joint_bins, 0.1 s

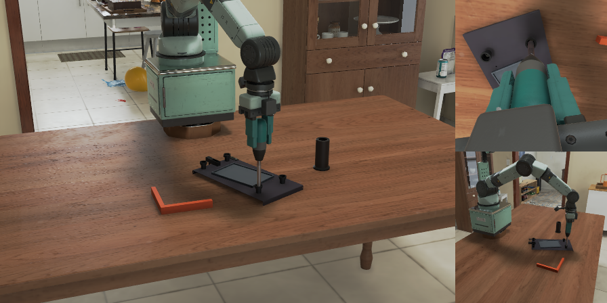R joints 10 57 26 76 -28 53 5, 589 16 157, 0 0 -100, 30 -96 0, 37. Camera 1975 -529 685, -89 30 -35, 32 95 -1

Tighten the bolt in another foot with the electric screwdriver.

128 128 128 128 128 127 128 0
